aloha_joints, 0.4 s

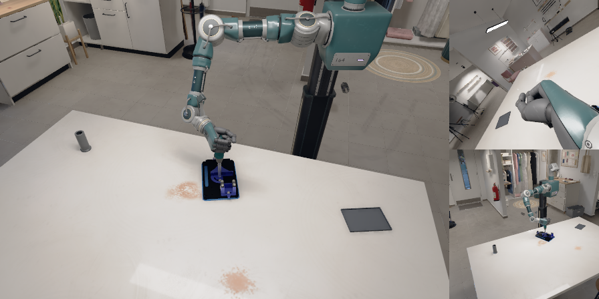R joints 58 93 -112 83 33 64 120, 375 -409 215, 17 97 -17, 98 -18 -4, 0, tips 35 65 102, 21 42 63, 5 37 68, -9 30 67, -20 28 67. Torso joints 762. Base. Camera 1165 -444 886, -75 -1 -66, -2 100 0
[1.015, 1.623, -1.963, 1.454, 0.576, 1.108, 2.093, 0.00, 0.035, 0.065, 0.102, 0.021, 0.042, 0.063, 0.005, 0.037, 0.068, -0.009, 0.030, 0.067, -0.020, 0.028, 0.067, 0.762, 0.000, 0.000, 0.000]

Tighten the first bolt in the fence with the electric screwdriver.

[1.005, 1.605, -1.976, 1.435, 0.600, 1.131, 2.080, 0.00, 0.034, 0.065, 0.101, 0.021, 0.042, 0.064, 0.005, 0.042, 0.055, -0.012, 0.043, 0.050, -0.021, 0.039, 0.047, 0.762, 0.000, 0.000, 0.000]
